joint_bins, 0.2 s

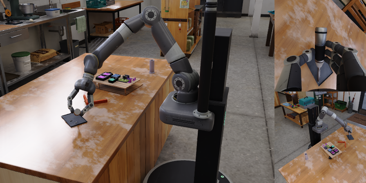R joints 21 30 43 110 16 40 -46, 568 293 88, 7 61 -79, 85 38 37, 28, tips 0 -27 176, 30 24 178, 0 24 177, -30 24 177. Torso joints 587. Base. Camera -206 1396 751, 34 -86 -39, -93 -36 -2

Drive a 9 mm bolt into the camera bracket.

130 129 127 126 126 130 126 21 128 128 128 128 128 128 128 128 128 128 128 128 128 128 128 128
